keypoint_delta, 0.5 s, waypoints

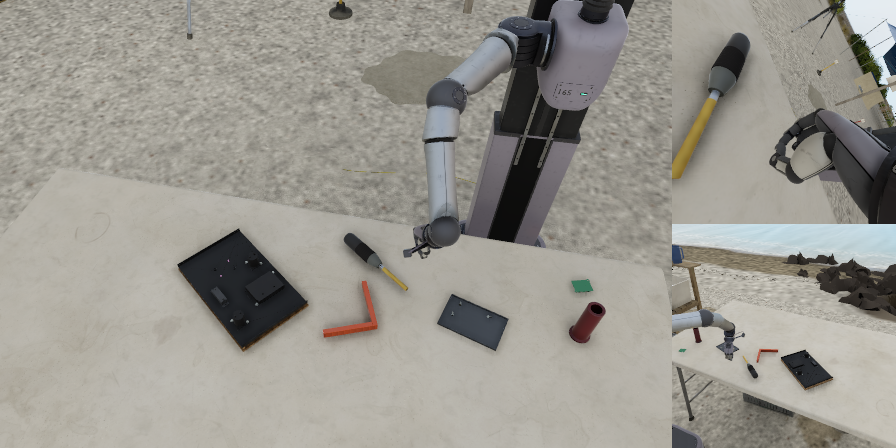R 205 1072 826, 5 100 -7, -20 7 98, 0, tips 16 34 90, 16 46 91, 6 37 57, -8 35 51. Base. Camera 1125, -1 76 65, 100 1 0

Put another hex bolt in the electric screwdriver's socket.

R484500474519498502504499495t500501500i500498499m500500500r500500500 B500500500
